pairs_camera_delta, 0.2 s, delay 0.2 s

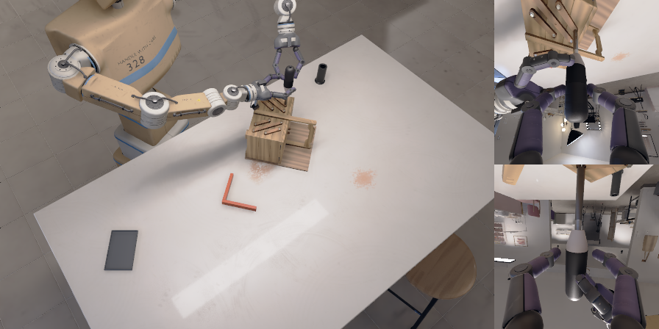R 148 -297 1496, 86 -28 42, -48 -74 48, 50, tips 0 -34 146, 0 33 147. L 152 -322 1471, 9 95 30, 99 -13 11, 28, tips 0 22 145, 0 -23 146. Base. Camera 2135, 0 -55 -84

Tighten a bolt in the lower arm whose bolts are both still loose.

R: position x=+0 y=+2 z=+4 grip=+1 thumb thumb_x=+0 thumb_y=+0 thumb_z=+0 index index_x=+0 index_y=+1 index_z=+0 | L: position x=+0 y=+2 z=+5 grip=-15 thumb thumb_x=+0 thumb_y=-27 thumb_z=-13 index index_x=+0 index_y=+41 index_z=-21 | base forward=+0 left=+0 turn_left=+0.0
